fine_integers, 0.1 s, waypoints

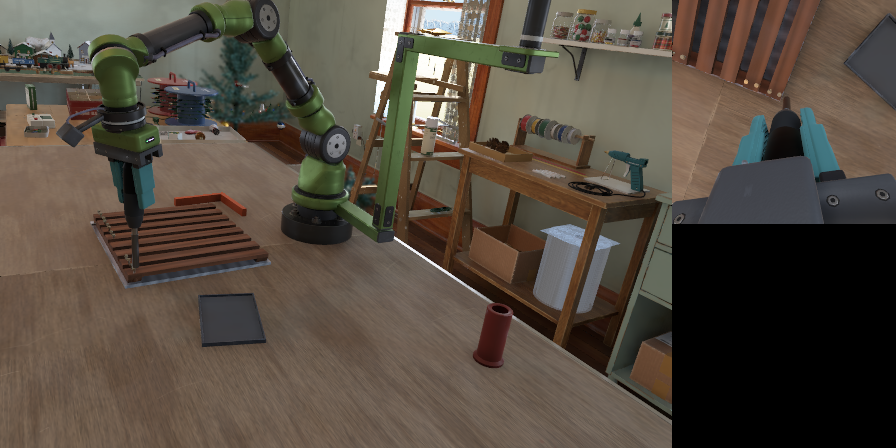R 433 159 169, -14 -10 -99, -58 81 0, 32. Camera 584 1042 476, -49 -80 -36, -87 48 11
43295,15914,16890,9125,-28380,770,3178

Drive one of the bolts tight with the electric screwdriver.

43333,14749,16490,9123,-28373,763,0
